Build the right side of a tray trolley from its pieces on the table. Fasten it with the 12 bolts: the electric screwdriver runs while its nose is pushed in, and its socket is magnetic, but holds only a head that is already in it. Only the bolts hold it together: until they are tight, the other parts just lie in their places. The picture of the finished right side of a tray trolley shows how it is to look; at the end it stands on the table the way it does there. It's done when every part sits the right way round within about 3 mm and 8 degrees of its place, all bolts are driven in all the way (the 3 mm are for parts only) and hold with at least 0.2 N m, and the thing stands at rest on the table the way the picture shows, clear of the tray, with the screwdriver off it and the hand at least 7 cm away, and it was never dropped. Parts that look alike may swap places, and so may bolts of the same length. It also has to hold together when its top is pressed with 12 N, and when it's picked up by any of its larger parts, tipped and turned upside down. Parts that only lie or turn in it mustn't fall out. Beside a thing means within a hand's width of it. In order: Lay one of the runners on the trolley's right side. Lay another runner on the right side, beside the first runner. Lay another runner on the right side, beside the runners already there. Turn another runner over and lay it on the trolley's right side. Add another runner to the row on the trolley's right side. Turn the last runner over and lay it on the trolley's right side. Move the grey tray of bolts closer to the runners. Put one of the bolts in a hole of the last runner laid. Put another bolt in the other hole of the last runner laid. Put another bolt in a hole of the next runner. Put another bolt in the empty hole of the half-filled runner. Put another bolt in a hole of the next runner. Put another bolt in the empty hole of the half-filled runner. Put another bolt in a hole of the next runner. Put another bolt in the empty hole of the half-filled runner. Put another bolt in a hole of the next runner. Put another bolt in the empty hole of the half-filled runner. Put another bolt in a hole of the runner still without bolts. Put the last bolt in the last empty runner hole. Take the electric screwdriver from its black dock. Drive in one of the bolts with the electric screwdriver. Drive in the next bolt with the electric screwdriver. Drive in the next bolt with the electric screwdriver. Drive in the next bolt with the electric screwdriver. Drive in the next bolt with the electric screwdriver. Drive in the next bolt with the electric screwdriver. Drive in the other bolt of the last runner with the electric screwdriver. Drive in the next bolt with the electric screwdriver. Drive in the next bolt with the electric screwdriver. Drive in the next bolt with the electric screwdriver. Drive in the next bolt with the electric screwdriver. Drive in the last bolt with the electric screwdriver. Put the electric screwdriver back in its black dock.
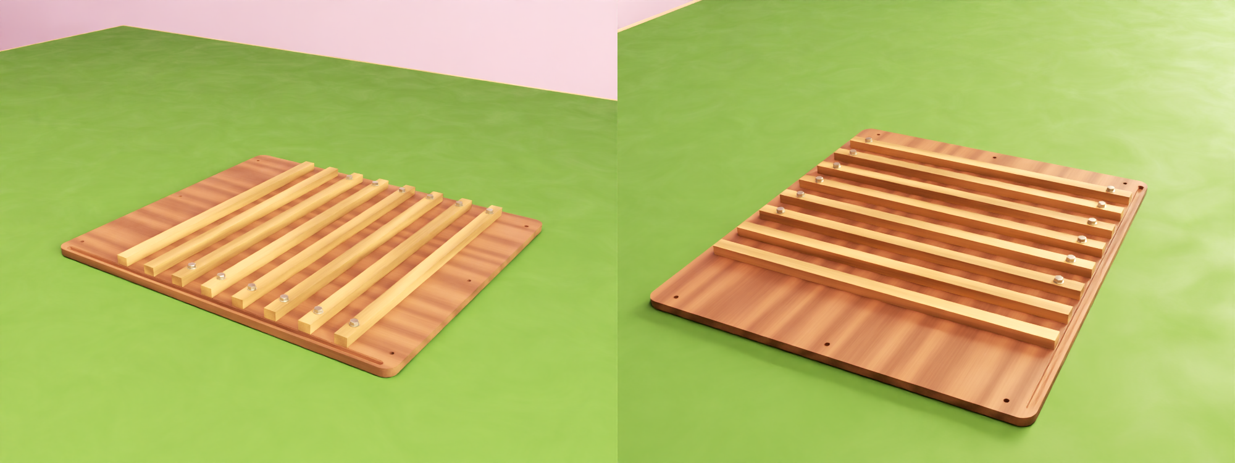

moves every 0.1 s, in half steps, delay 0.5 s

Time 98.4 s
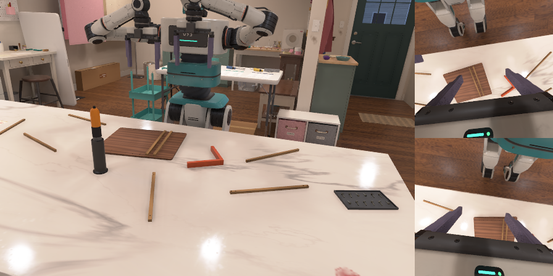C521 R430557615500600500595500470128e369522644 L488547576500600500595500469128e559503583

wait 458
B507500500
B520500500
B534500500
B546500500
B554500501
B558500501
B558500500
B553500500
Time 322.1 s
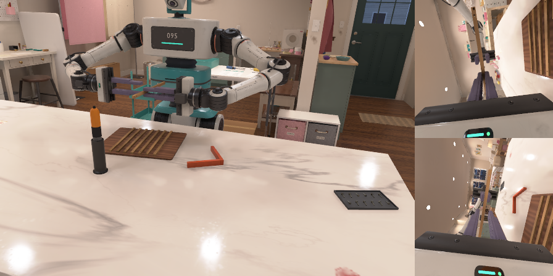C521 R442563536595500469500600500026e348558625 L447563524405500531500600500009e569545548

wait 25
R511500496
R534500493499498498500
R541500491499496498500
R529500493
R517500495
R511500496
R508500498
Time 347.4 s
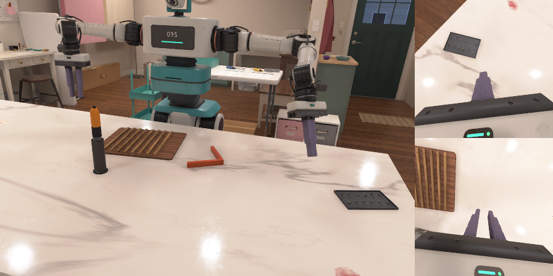C521 R367582573500600499401500515025e337516642 L591600476511588453408491462000e600524579

L546542460489516493500
L528554474492512494500e471536461
Re501496502 L511546488
L504524492
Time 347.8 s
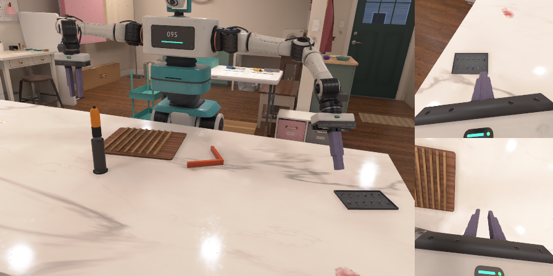C521 R367582573500600500401500515025e337516642 L608605464506581442401496485000e598526575

L497516499
L498516501
L498512501
L499508503
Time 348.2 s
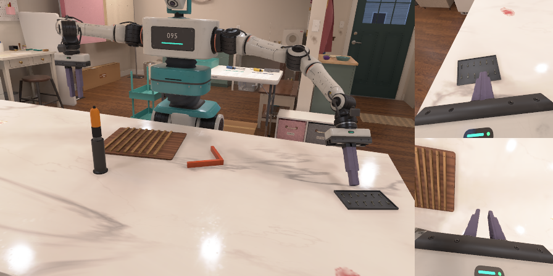C521 R367583573500600500401500515025e337517642 L617615457502577437400500497000e591533565

hold
hold
hold
hold
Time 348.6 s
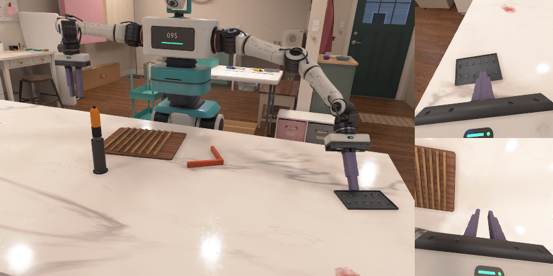C521 R367582573500600500401500515025e337515642 L616618456502577436400500497000e589535563

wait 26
L500502500
L499508498
L499516498
L500522500500500500500
L497526503
L494526508502500499500
L491528511
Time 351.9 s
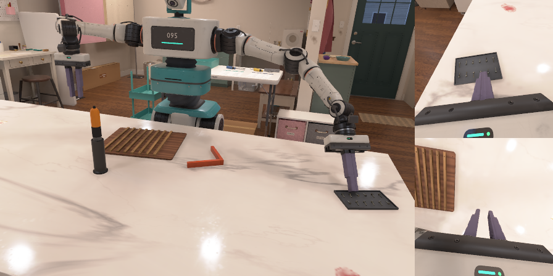C521 R367582573500600500401500515025e337515642 L616619457502577436400500497000e589536563

R501500497 L488528516
L484528522
L483528524
L480528529
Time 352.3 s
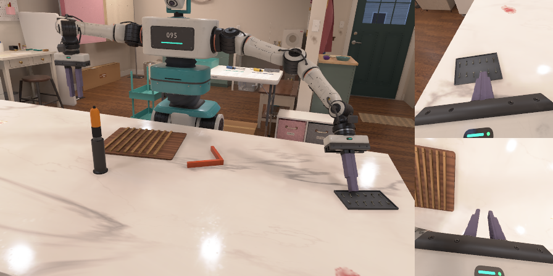C521 R366582574500600500401500515025e337515642 L616619457503575434400500496000e589536564

L479528534513504502500
L478528536518504503500
L477530539518502503500
L475530541518502503500
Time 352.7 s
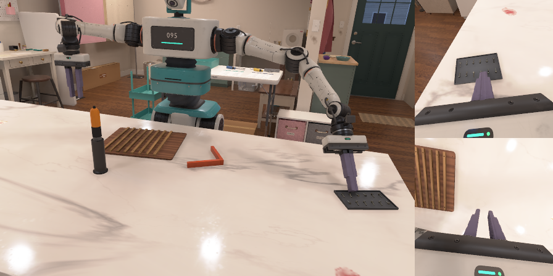C521 R366583573500600500401500515025e337515642 L616619457504574432400501495000e591535566

L475530541520502502500
L475530540520502502500
L475530541520502502500
L476530543520502502500
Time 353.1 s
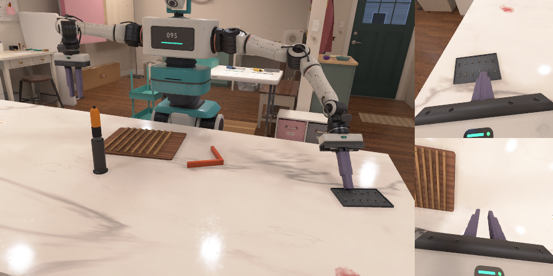C521 R366583574500600500401500515025e337515642 L613619461504576435400501495000e594531569

L477530545518502503500
L479530545516502503500
L477530547515502501500
L477528547515502501500
